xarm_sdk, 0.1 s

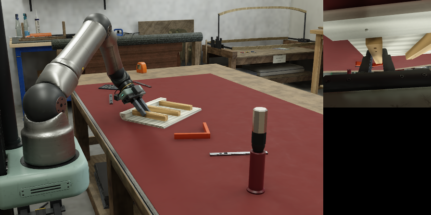R 463 396 36, 39 -59 -71, 83 56 -1, 20. Base. Camera -14 -1066 496, 34 90 -28, 93 -36 -2
arm.set_servo_cartesian([463.2, 395.8, 35.8, -179.4, 44.9, 124.5])
arm.set_gripper_position(156)
base.move(0.0, 0.0, 0.0)

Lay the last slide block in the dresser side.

arm.set_servo_cartesian([462.9, 396.7, 34.3, -180.1, 45.1, 124.6])
arm.set_gripper_position(0)
base.move(0.0, 0.2, 0.0)
